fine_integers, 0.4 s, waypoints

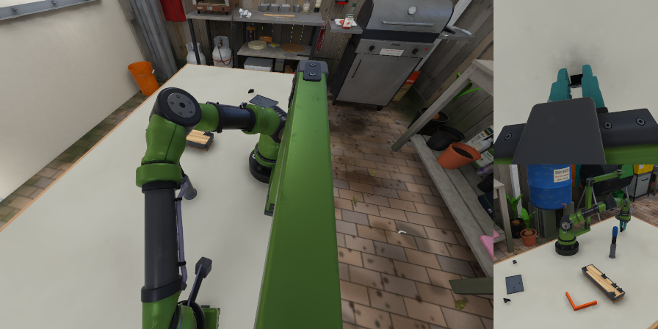R 82 496 41, -1 4 -100, 97 23 0, 19. Camera -3 427 540, 14 -60 -78, -97 -23 0
8247,49556,4150,-19320,-24410,-395,1937

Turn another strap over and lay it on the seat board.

14483,40004,5335,-23978,-20075,-291,0
